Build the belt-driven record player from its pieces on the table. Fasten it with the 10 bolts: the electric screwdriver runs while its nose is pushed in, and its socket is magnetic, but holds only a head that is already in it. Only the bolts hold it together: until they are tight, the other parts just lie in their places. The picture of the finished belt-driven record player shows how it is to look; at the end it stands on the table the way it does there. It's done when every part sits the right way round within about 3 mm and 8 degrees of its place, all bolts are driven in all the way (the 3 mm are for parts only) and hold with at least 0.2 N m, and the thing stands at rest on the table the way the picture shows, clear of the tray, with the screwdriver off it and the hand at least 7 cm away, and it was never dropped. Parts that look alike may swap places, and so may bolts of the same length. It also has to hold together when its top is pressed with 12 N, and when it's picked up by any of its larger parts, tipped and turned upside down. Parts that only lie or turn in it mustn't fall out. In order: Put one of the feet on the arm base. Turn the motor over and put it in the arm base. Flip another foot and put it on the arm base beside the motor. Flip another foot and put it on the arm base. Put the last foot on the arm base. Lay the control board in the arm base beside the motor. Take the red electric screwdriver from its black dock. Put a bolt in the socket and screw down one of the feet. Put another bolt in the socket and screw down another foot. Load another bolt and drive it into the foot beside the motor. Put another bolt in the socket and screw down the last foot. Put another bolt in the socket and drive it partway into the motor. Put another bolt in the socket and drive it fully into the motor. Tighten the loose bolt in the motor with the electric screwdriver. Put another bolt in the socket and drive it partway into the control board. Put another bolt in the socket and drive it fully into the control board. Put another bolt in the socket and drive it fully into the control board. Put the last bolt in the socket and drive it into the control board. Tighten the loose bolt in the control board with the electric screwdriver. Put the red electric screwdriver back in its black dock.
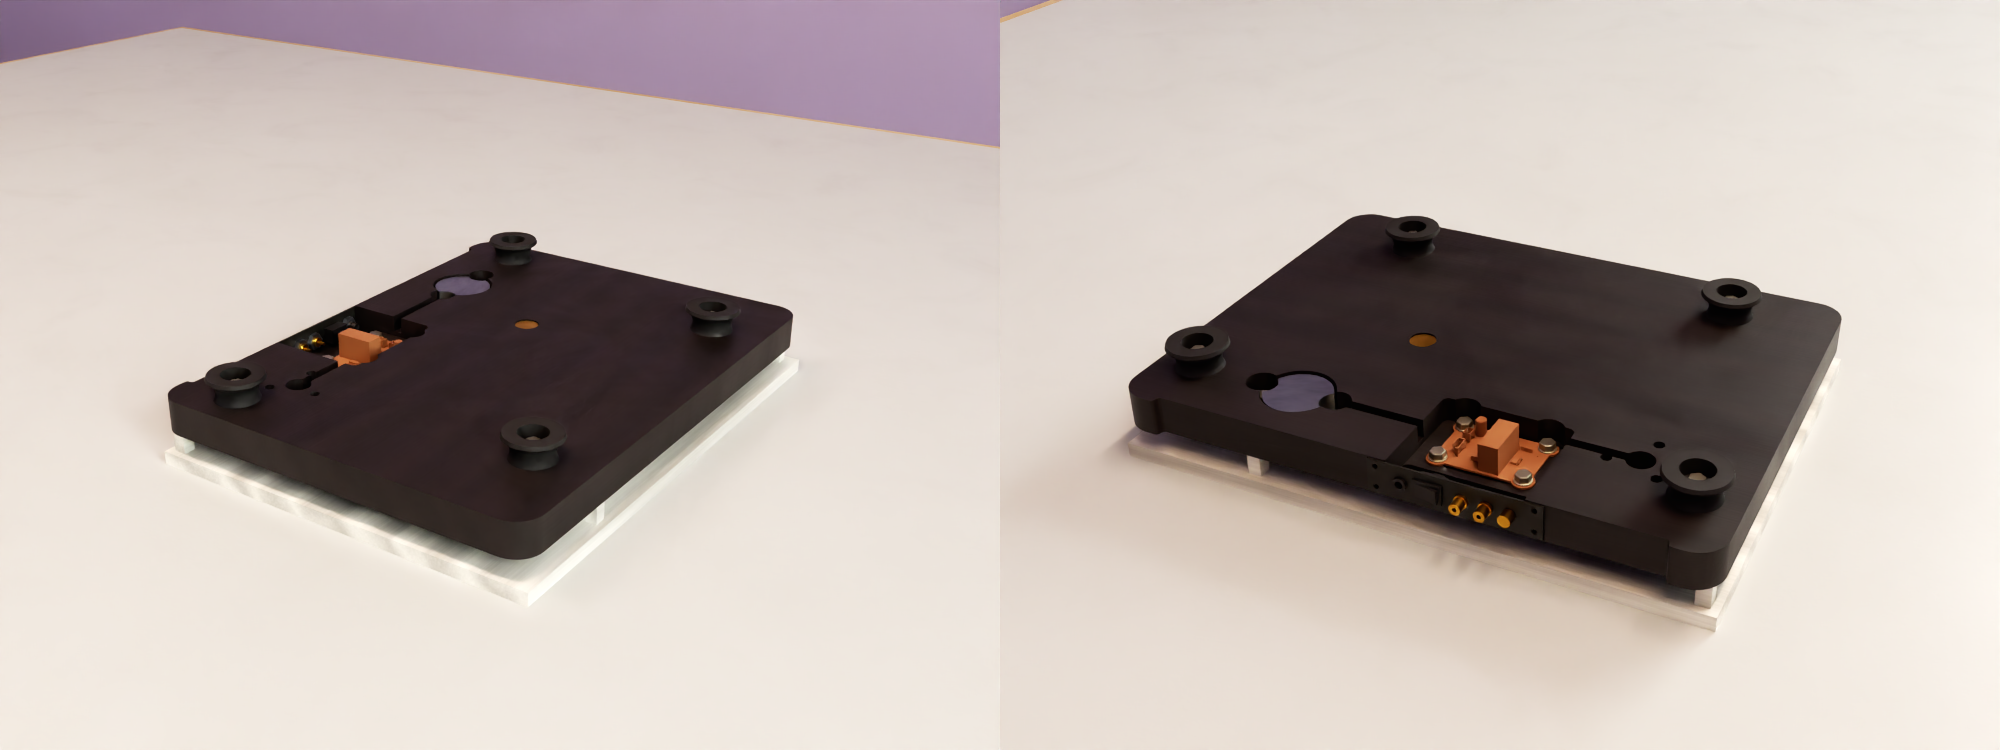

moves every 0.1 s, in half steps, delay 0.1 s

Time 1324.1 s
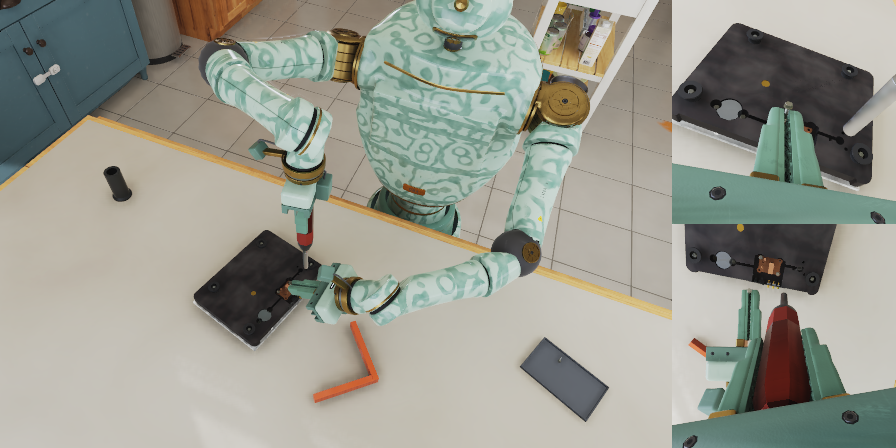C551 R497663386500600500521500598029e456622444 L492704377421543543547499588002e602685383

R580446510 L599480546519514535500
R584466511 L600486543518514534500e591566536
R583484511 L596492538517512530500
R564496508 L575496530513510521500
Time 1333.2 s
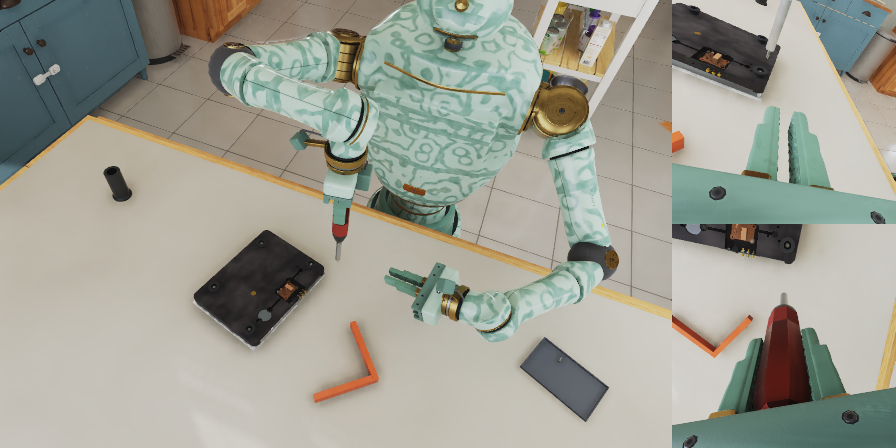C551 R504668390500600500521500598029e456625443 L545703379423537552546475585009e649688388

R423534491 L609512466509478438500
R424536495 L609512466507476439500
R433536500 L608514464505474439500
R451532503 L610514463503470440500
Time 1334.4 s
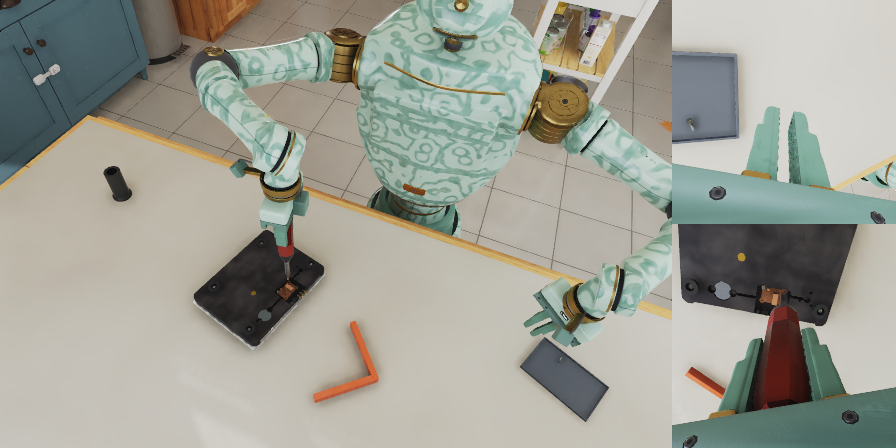C551 R484680389500600500521500598029e447632451 L617712355487599509434484573009e680657396

L579544472486470471500
L555548482491482482500
L527538493494492492500
L511524500
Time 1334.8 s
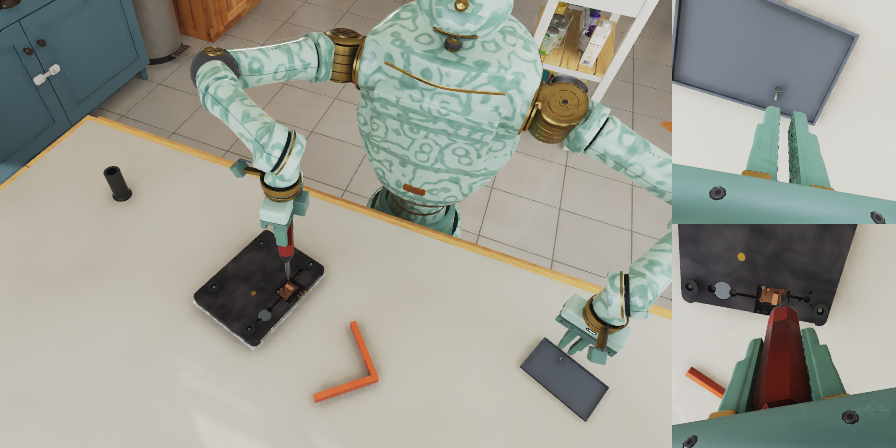C551 R484680388500600500521500598029e447632451 L629720350499600501422499563009e682657399

R501496502 L503510501
hold
hold
L501500502
hold
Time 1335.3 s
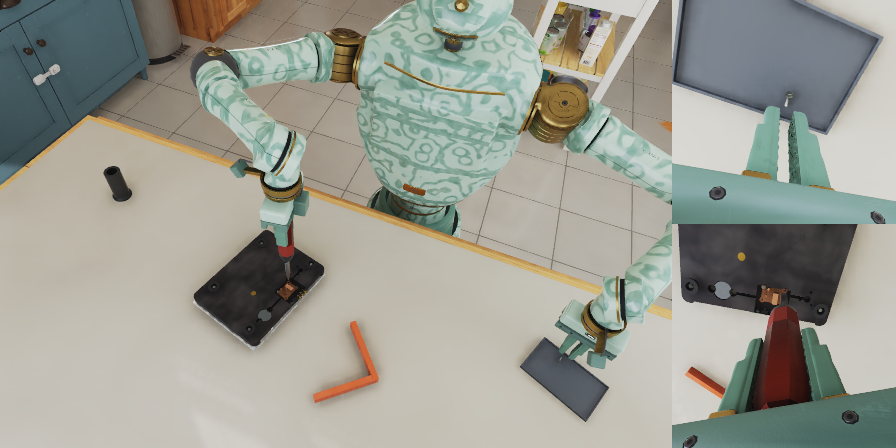C551 R484680389500600500521500598029e447632451 L629722350500600501422500563009e682658399

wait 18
R501500502
R501502502
R501504502
R502506504
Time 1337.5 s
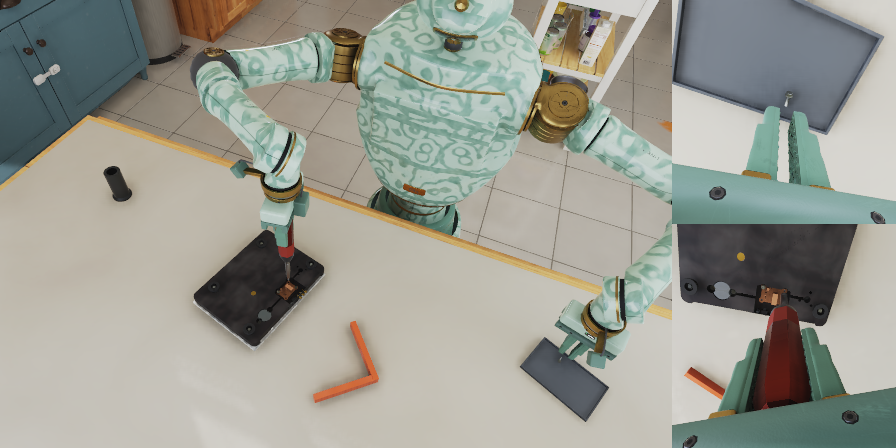C551 R484681389500600500521500598029e447633451 L629722350500600501422500563009e682658399

R500508504
R500506504
R502506504
R503504501
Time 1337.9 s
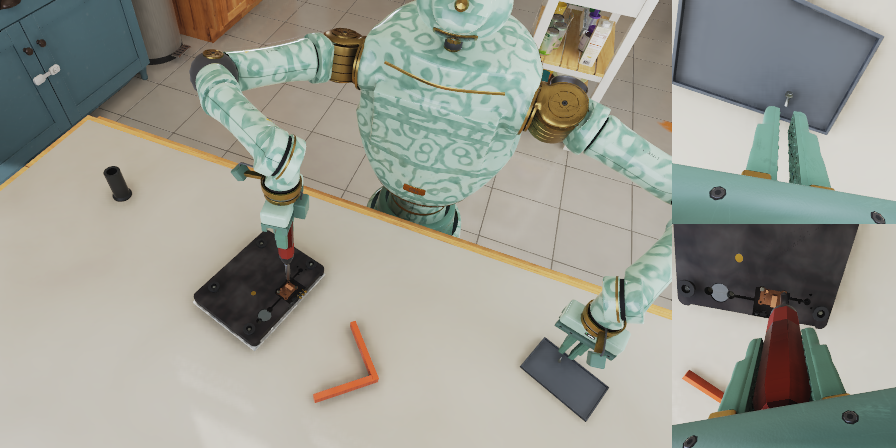C551 R484684389500600500521500598029e447634451 L629722350500600501422500563009e682658399

R501502502
R501502502
R501504502
R501496502
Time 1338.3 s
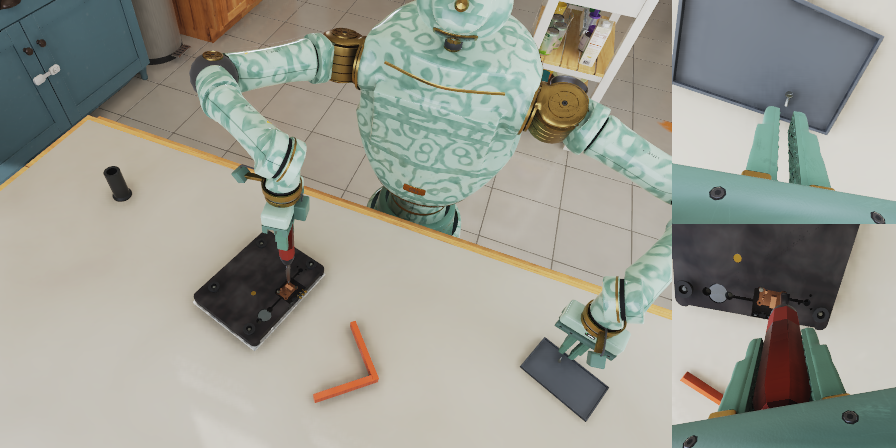C551 R484684389500600500521500598029e447635451 L629722350500600500422500563009e682658399

hold
hold
hold
hold
hold
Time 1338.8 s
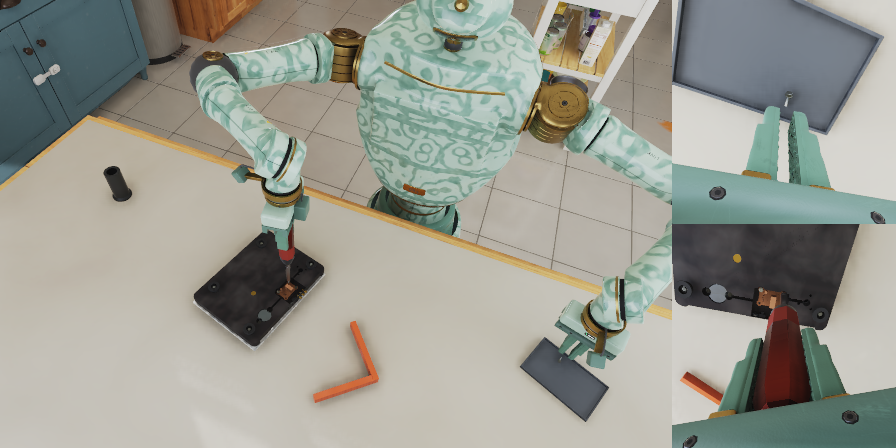C551 R484684389500600500521500598029e447635451 L629722350500600501422500563009e682658399

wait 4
R500498500
hold
R498498501
hold
hold
hold
R503496501
hold
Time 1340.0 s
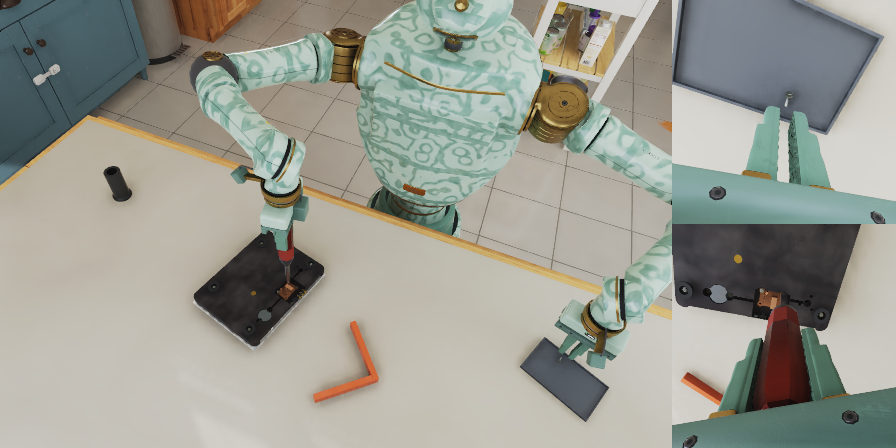C551 R484684389500600500521500598029e447635451 L629722350500600501422500563009e682658399

hold
hold
hold
hold
hold
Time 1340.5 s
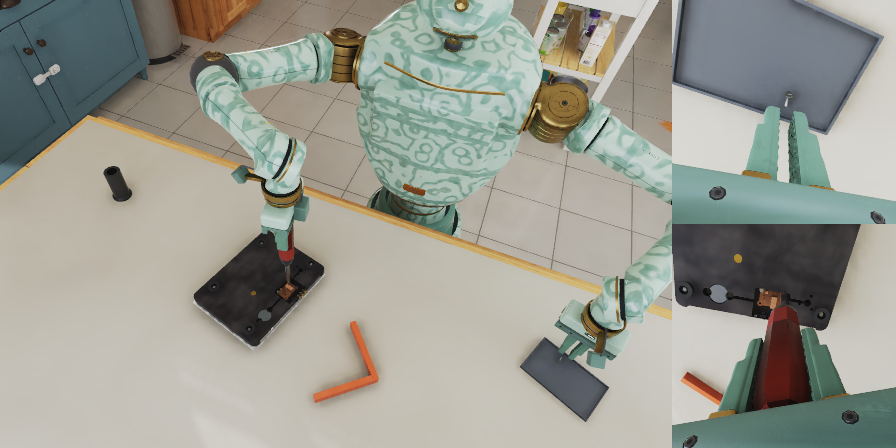C551 R484684389500600500521500598029e447635451 L629722350500600501422500563009e682658399

hold
R501498502
R502500504
R501502502
R501502502
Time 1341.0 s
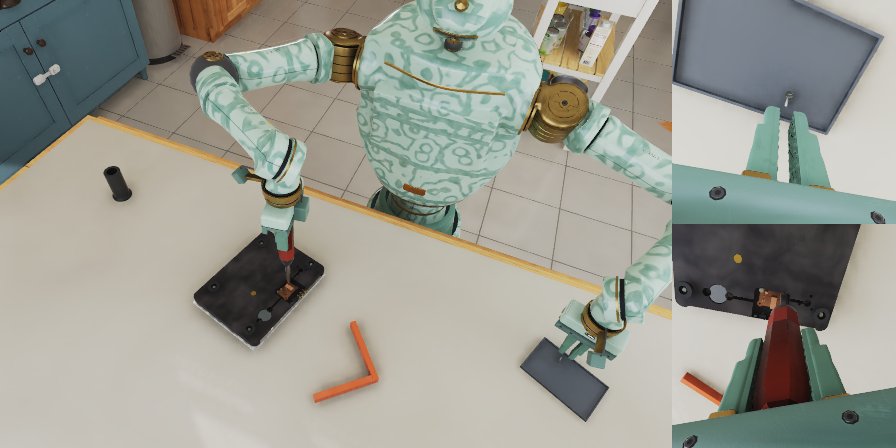C551 R484685389500600500521500598029e446635451 L629722350500600501422500563009e682658399

R500502500
R500502500
R500502500
R501496502
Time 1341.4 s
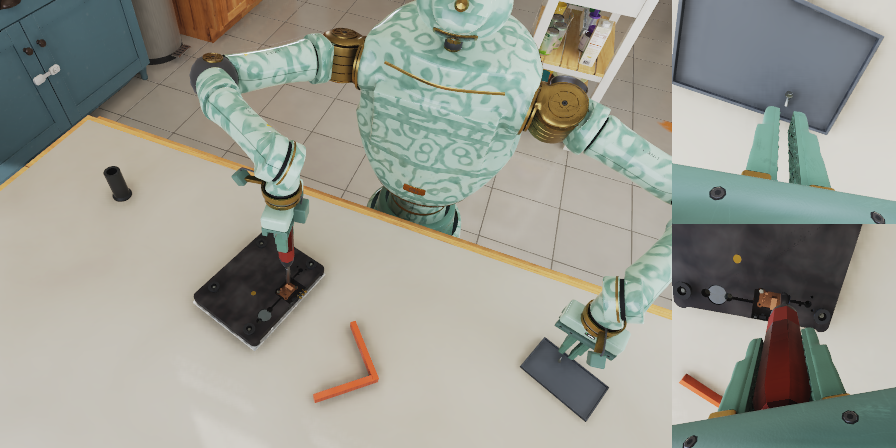C551 R484686389500600500521500598029e446636451 L629722350500600500422500563009e682658399

hold
hold
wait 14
L497502499
L496506495
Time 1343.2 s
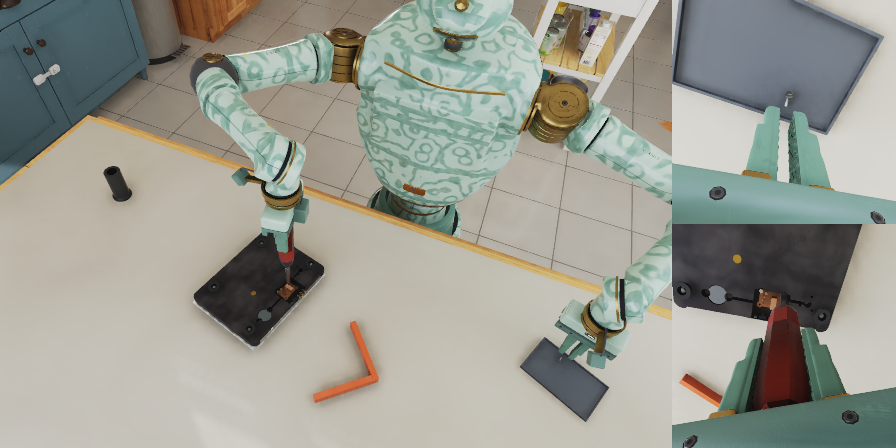C551 R484686389500600500521500598029e446636451 L629723350500600500422500563009e682658399

L492510490500498500500
L488516486
L488518488500498500500
L492518492
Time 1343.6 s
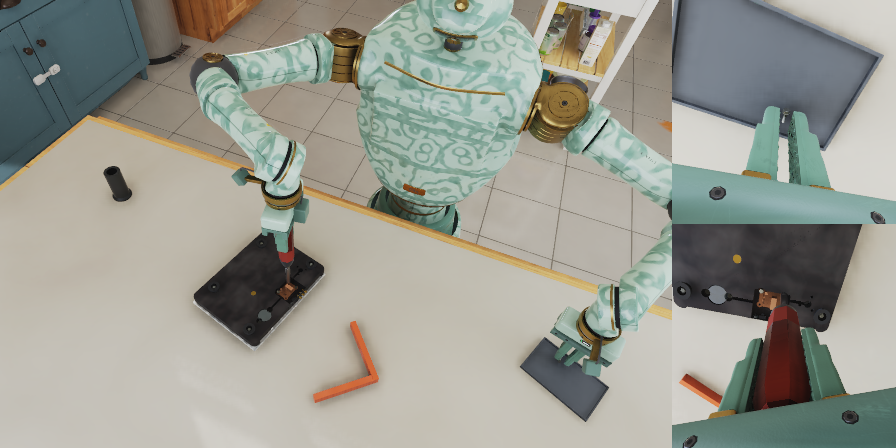C551 R484686389500600500521500598029e446636451 L627726348500600501421500562009e679660396

L496514495
L497510499
L499506503
L501504502
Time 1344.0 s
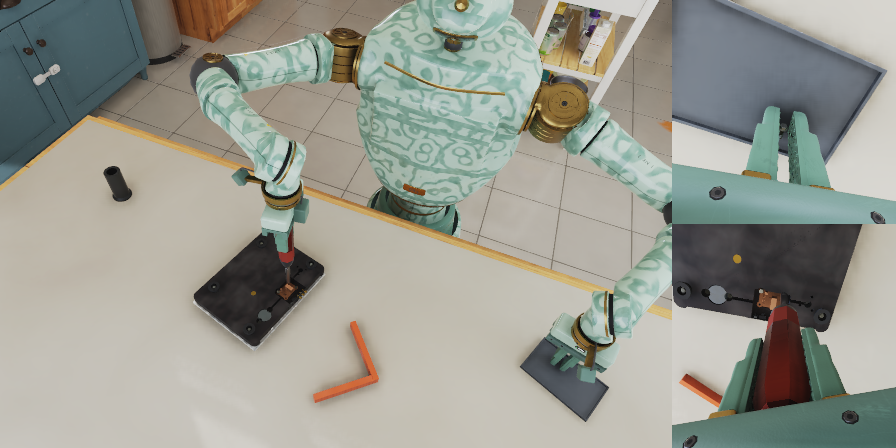C551 R484686389500600500521500598029e446636451 L626728347500600501421500561009e678662396

hold
R500498500
L501502502500500500497
hold
L501502502
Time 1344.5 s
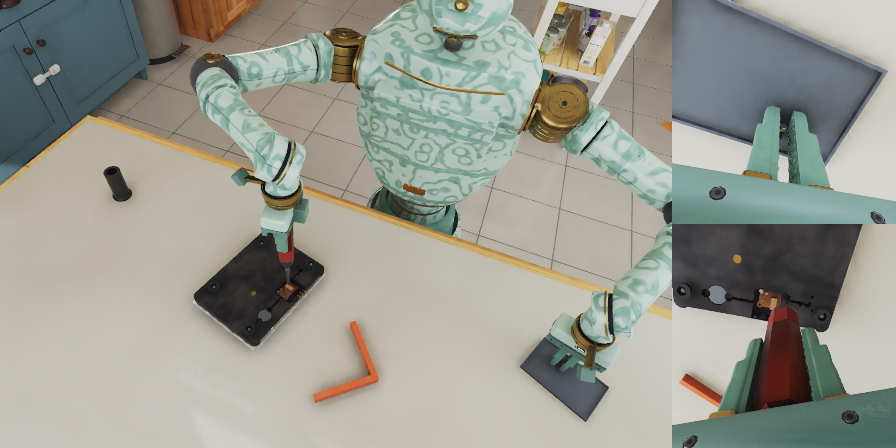C551 R484686389500600500521500598029e446636451 L626728347500600500421500561006e678662396

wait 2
L499500498
L498500496
L498500494
L498500494500500500504
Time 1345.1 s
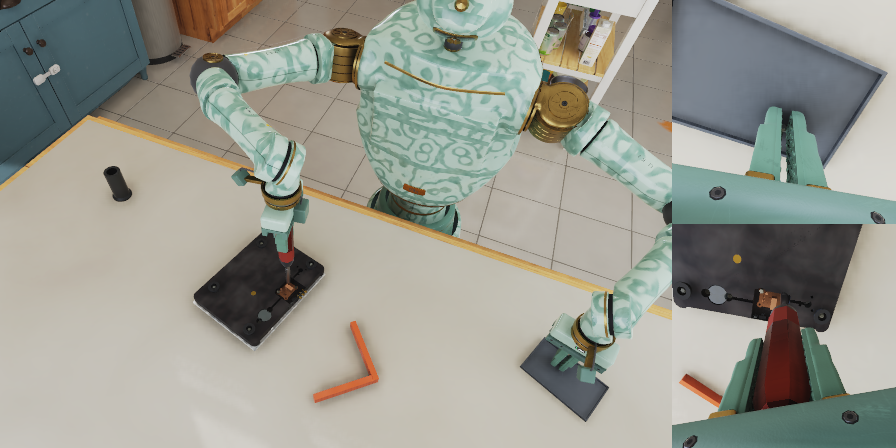C551 R484686389500600500521500598029e446636451 L626728346500600501421500561006e677662395

hold
hold
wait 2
L501494502
L503490503
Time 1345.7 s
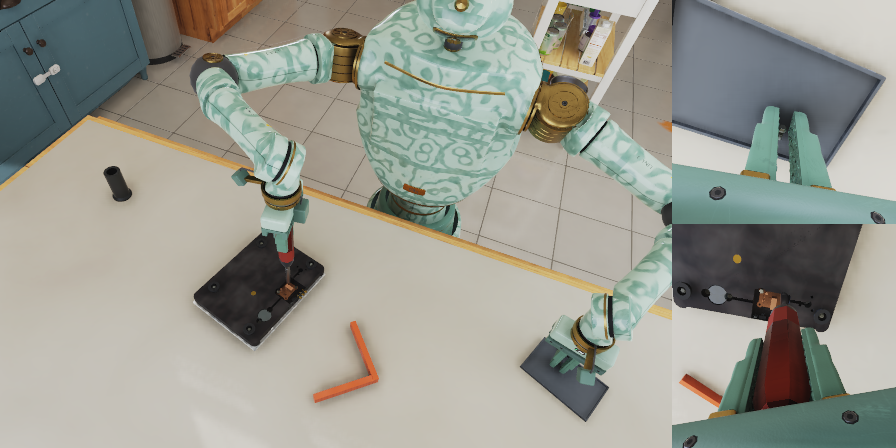C551 R484686389500600500521500598029e446636451 L626728346500600501421500561010e677662395

L506484504
L508480510500500500497
L511480515500500500509
L511484515
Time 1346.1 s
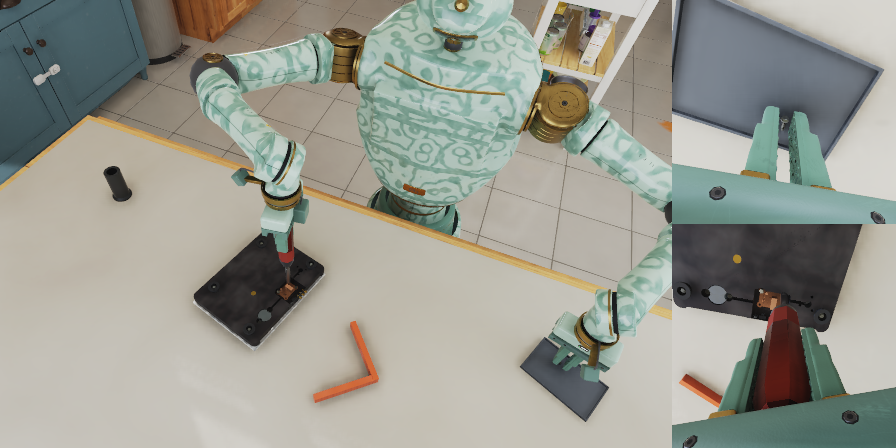C551 R484686389500600500521500598029e446636451 L627725347500600500421500562010e679660397

L509490511
L505494507
hold
L501498502
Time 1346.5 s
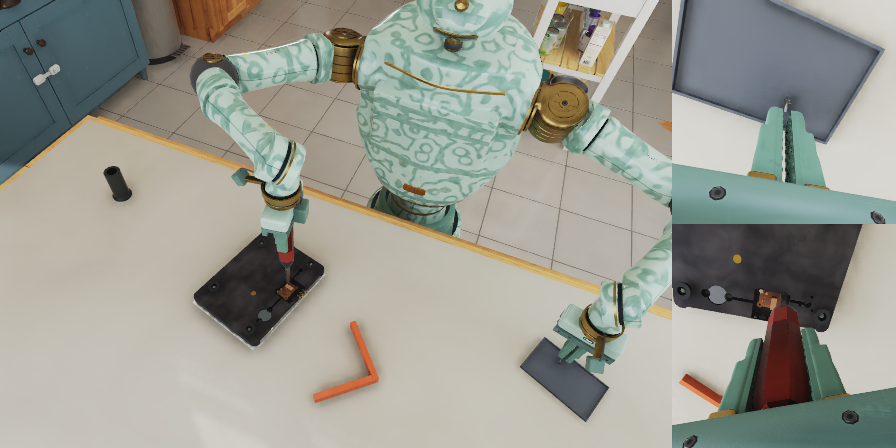C551 R484686389500600500521500598029e446636451 L628723349500600501421500561009e681659398

hold
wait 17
R501500502
R501504502
hold
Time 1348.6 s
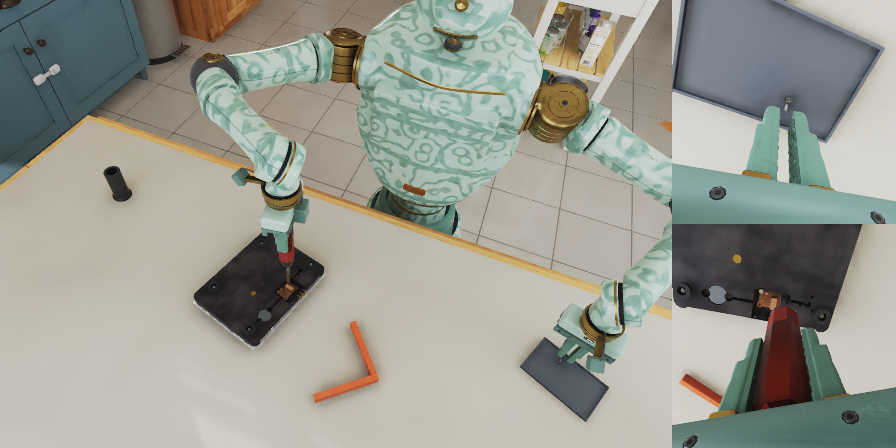C551 R484686389500600500521500598029e446636451 L629723349500600501421500561009e681659398

hold
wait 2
R499504503
R498506501
L501502502500498500500
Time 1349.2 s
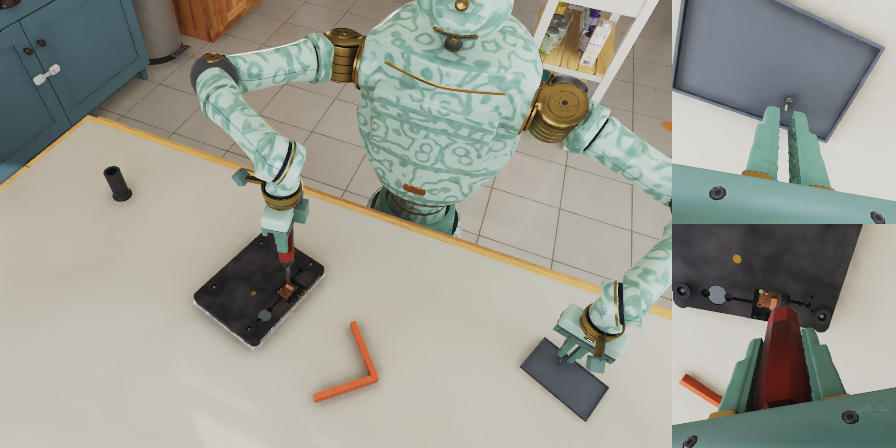C551 R484686389500600500521500598029e446636451 L629723349500600501421500561009e681659398

R501506502 L499508503500496500500
R501508502 L499514503500496500497
L501518502500496500500
L501518502500496500506
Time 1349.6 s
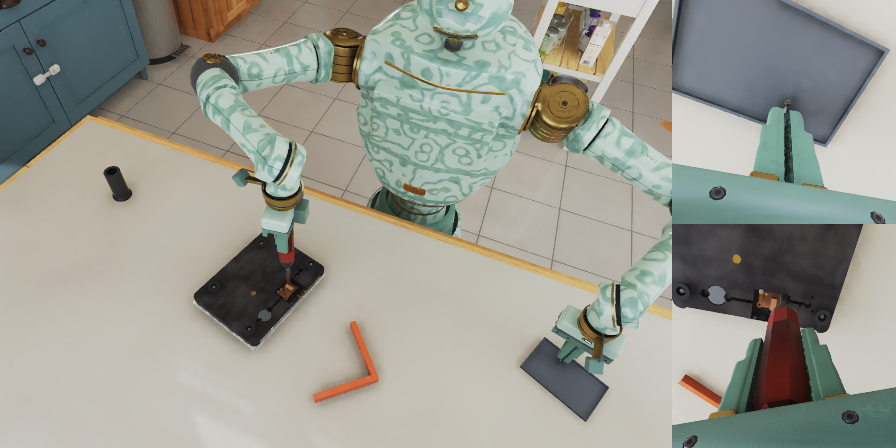C551 R484687389500600500521500598029e446636451 L629726349500600501419500559003e680660398

L501514502500496500500
R498508501 L500508500
L500504500
hold
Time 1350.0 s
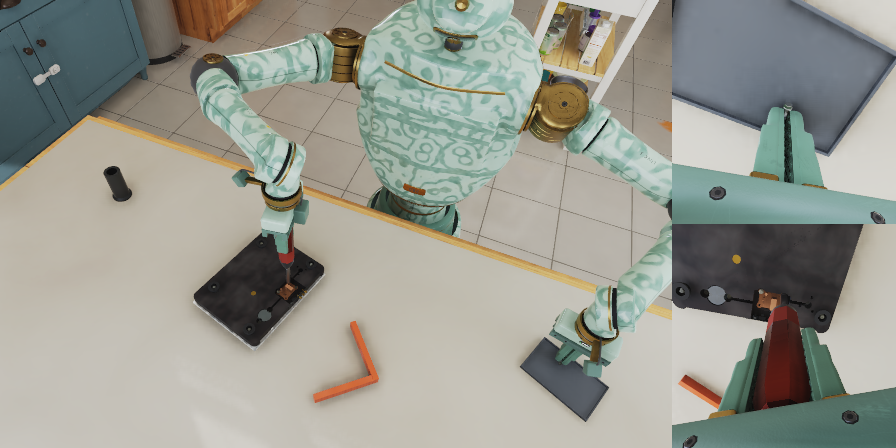C551 R484687389500600500521500598029e446636451 L629728350500600501418500558007e680660398

R501508502
L500500500500500500497
hold
hold
